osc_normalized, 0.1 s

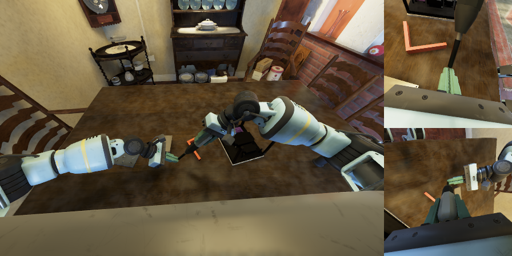R 425 -60 216, 1 57 -82, 1 82 57, 33. L 426 57 66, 0 -72 -70, -100 0 0, 2. Base. Camera 145 -5 630, 64 -4 -77, -6 -100 0

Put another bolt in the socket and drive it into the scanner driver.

[0.000, 0.000, 0.000, 0.000, 0.000, 0.000, 0.60, 0.000, 0.000, 0.000, 0.000, 0.000, 0.000, 1.00, 0.000, 0.000, 0.000]
